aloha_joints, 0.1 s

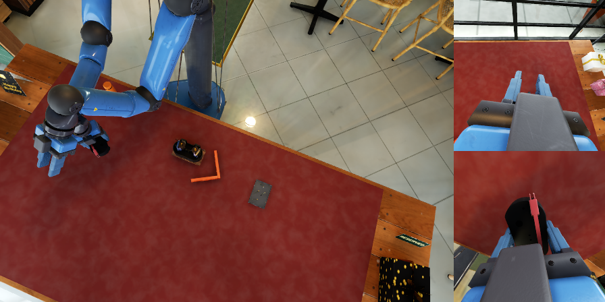R joints -40 46 48 0 -94 -35, 544 173 146, -1 0 -100, 97 -25 -1, 66. L joints 8 32 117 -3 -100 2, 659 309 421, 72 16 -67, 21 -98 0, 33. Torso joints 707. Base. Camera 440 742 1154, -25 -18 -95, -75 66 7
[0.143, 0.551, 2.038, -0.055, -1.750, 0.036, 0.35, -0.697, 0.798, 0.846, 0.006, -1.643, -0.616, 0.70, 0.707, 0.000, 0.000, 0.000]

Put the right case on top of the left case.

[0.144, 0.551, 2.037, -0.054, -1.749, 0.036, 0.35, -0.697, 0.799, 0.842, 0.005, -1.641, -0.616, 0.60, 0.707, -0.005, -0.001, 0.077]
